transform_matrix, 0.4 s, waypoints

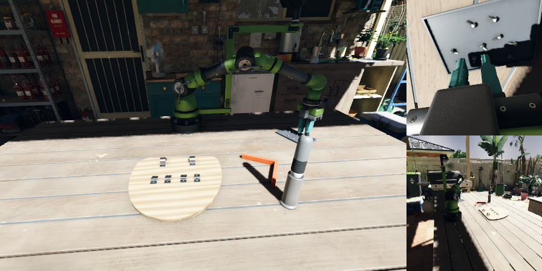R 170 541 29, 0 0 -100, -92 -40 0, 23. Camera 906 29 422, -88 5 -47, 7 100 -2
matrix: 0.403 -0.915 0.002 0.170 -0.915 -0.403 0.002 0.541 -0.001 -0.003 -1.000 0.029; gripper: 0.023

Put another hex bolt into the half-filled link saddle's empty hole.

matrix: 0.389 -0.921 0.005 0.171 -0.921 -0.389 0.006 0.539 -0.003 -0.007 -1.000 0.020; gripper: 0.012
